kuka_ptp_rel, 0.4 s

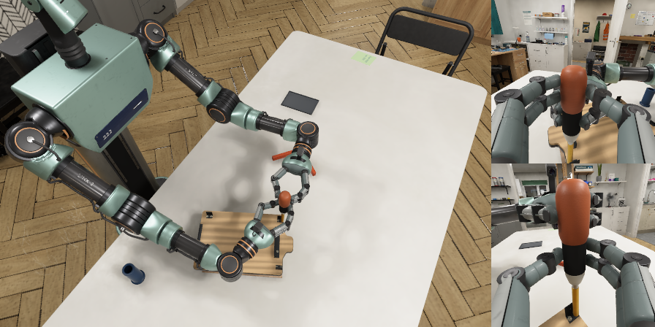R joints 43 -4 43 90 -76 -4, 669 32 204, 18 98 3, 98 -18 0, 22, tips 0 -19 144, 12 21 146, -12 20 146. L joints 44 4 52 92 -84 6, 670 45 253, 16 -99 -1, -99 -16 0, 27, tips 0 22 145, 12 -21 145, -12 -21 145. Torso joints 671. Base. Camera 831 -374 1088, -32 46 -83, 86 51 -5

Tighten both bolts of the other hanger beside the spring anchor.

R: PTP_REL {A1 -0.47, A2 -0.03, A3 1.39, A4 -0.25, A5 -0.01, A6 0.88}
R: GRIP(7.4)
L: PTP_REL {A1 -0.21, A2 -0.04, A3 1.16, A4 -0.11, A5 0.06, A6 0.89}
L: GRIP(12.0)
